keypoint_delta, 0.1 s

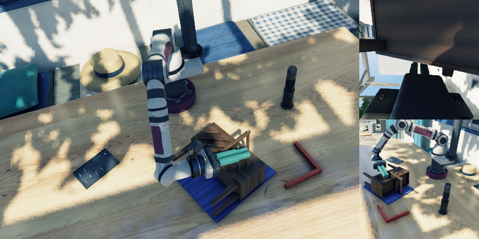R 80 808 562, 94 15 30, -31 1 95, 6. Camera 947, -11 74 66, 99 14 0

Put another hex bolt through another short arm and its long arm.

R500502500498501506502501494
